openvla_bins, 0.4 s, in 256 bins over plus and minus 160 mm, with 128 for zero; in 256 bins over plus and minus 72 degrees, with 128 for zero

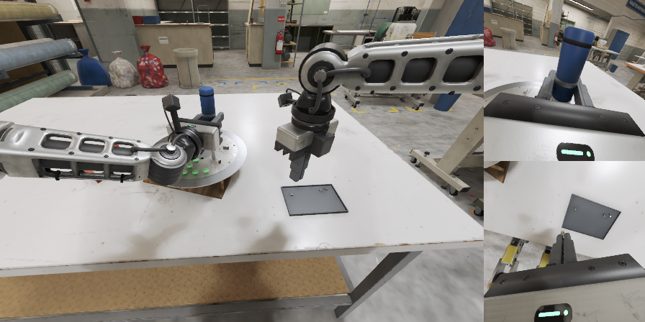R 118 28 410, 0 78 62, 82 -35 45, 2. L -77 -118 501, 28 -59 76, 96 17 -22, 34. Base. Head -4 38. Camera 395, 0 -79 -62

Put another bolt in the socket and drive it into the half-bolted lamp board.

114 108 105 127 88 97 0 128 126 127 128 128 128 0 128 128 128 128 128
